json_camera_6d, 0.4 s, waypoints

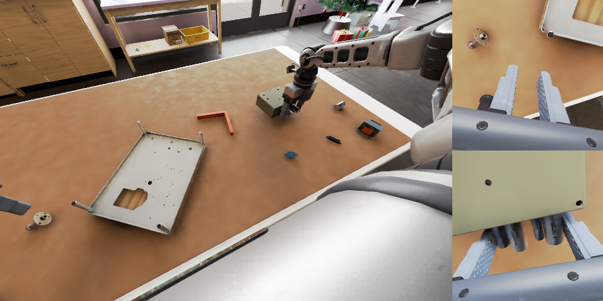R 267 -163 647, 1 58 81, 86 -42 29, 74. L -410 107 301, 0 59 81, 97 18 -13, 24. Base. Head -25 54. Camera 1237, 0 -59 -81
{"right": {"position": [0.267, -0.163, 0.647], "rotation": [-0.507, -0.697, 0.508, 0.862, -0.416, 0.290], "gripper": 0.074}, "left": {"position": [-0.410, 0.107, 0.301], "rotation": [0.224, -0.788, 0.574, 0.975, 0.181, -0.131], "gripper": 0.024}, "base": [0.000, 0.000, 0.000], "head": [-0.437, 0.944]}

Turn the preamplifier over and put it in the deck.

{"right": {"position": [0.267, -0.164, 0.644], "rotation": [-0.507, -0.700, 0.503, 0.862, -0.415, 0.292], "gripper": 0.061}, "left": {"position": [-0.409, 0.106, 0.301], "rotation": [0.224, -0.789, 0.573, 0.975, 0.178, -0.135], "gripper": 0.024}, "base": [0.000, 0.000, 0.000], "head": [-0.435, 0.944]}
